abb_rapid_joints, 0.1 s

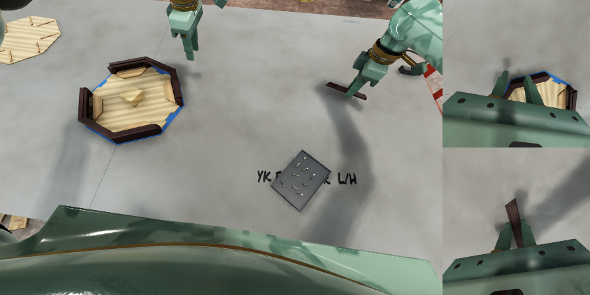R joints 85 35 -75 51 107 -102 -22, 644 -348 36, 0 0 -100, -93 37 0, 21. L joints 113 16 -120 58 139 -88 146, 644 159 122, 0 0 -100, -99 11 0, 34. Torso joints 237. Base. Camera 171 8 489, 43 6 -90, 14 -99 0
T_ROB_R: MoveAbsJ [84.5,34.6,-74.5,51.1,107.1,-102.0,-21.7], vmax, fine, tool0;
T_ROB_R: g_MoveTo 20.6;
T_ROB_L: MoveAbsJ [113.4,15.9,-119.6,58.4,139.4,-87.6,145.9], vmax, fine, tool0;
T_ROB_L: g_MoveTo 33.6;
Set_torso [236.9];
Set_base [0.0,0.0,0.0];

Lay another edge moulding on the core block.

T_ROB_R: MoveAbsJ [87.4,35.8,-74.0,53.5,110.3,-107.2,-18.2], vmax, fine, tool0;
T_ROB_R: g_MoveTo 17.7;
